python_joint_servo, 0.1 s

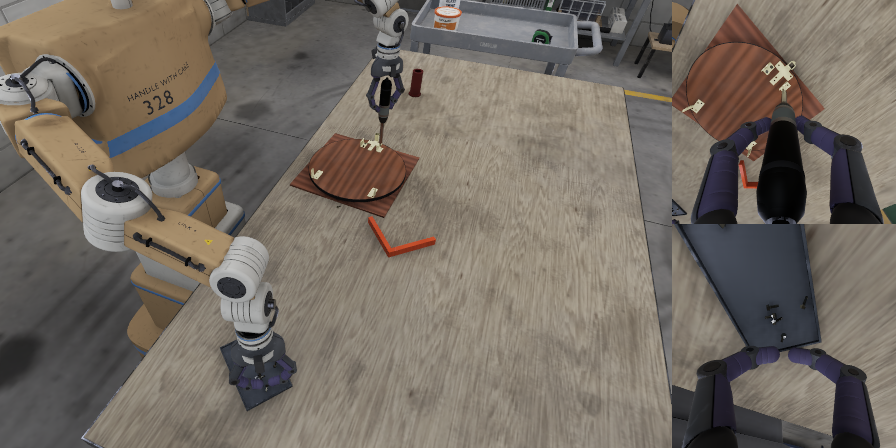R joints 82 28 -102 39 -70 0 70, 514 -416 25, 8 -11 -99, 84 54 1, 8, tips 0 -13 130, 0 12 131. L joints 115 34 -130 69 -70 28 -12, 486 388 180, 3 -2 -100, 71 71 0, 23, tips 0 20 146, 0 -20 146. Torso joints 481. Base. Camera 761 -697 824, -25 65 -71, 93 37 1
right.servo_j([1.432, 0.484, -1.779, 0.678, -1.222, -0.006, 1.229])
right.gripper.move(0.008)
right.move_thumb(0.000, -0.013, 0.130)
right.move_index(0.000, 0.012, 0.131)
left.servo_j([2.009, 0.585, -2.265, 1.197, -1.225, 0.483, -0.201])
left.gripper.move(0.023)
left.move_thumb(0.000, 0.020, 0.146)
left.move_index(0.000, -0.020, 0.146)
torso.move(0.481)
base.move(0.000, 0.000, 0.000)

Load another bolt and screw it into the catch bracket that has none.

left.servo_j([1.989, 0.594, -2.255, 1.217, -1.209, 0.460, -0.184])
left.gripper.move(0.008)
left.move_thumb(0.000, -0.004, 0.135)
left.move_index(0.000, 0.015, 0.128)
